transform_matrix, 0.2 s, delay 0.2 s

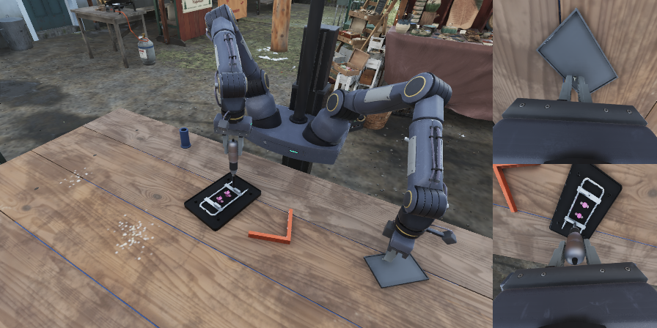R 492 -54 958, 0 0 -100, 33 -94 0, 34. L 513 485 795, -1 -1 -100, 100 -8 -1, 11. Base. Camera 1104 316 1474, -69 -36 -63, -48 88 2
right matrix: 0.945 0.327 -0.004 0.492 0.327 -0.945 0.001 -0.054 -0.004 -0.002 -1.000 0.958; gripper: 0.034
left matrix: 0.080 0.997 -0.007 0.513 0.997 -0.080 -0.007 0.485 -0.008 -0.007 -1.000 0.795; gripper: 0.011
base: 0.000 0.000 0.000

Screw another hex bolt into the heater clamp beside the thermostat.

right matrix: 0.945 0.327 -0.004 0.492 0.327 -0.945 0.001 -0.054 -0.003 -0.002 -1.000 0.959; gripper: 0.000
left matrix: 0.084 0.996 -0.008 0.512 0.996 -0.084 0.001 0.485 0.000 -0.008 -1.000 0.788
